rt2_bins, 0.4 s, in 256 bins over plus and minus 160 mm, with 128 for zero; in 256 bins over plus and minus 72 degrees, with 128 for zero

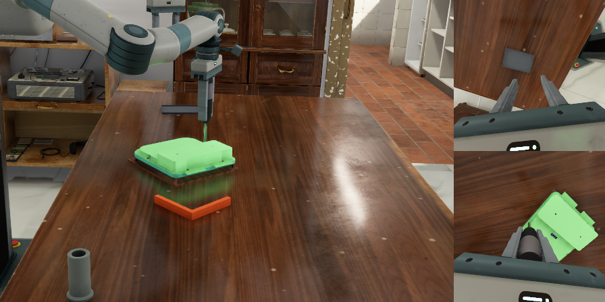R 596 -172 129, 0 1 -100, -37 -93 -1, 35. L 462 318 234, 0 -1 -100, -88 -47 1, 60. Base. Camera 544 -1973 654, 6 94 -33, 100 -5 4

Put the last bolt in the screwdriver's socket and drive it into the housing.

0 129 128 127 128 128 128 205 128 128 128 128 128 128 136 128 128 128
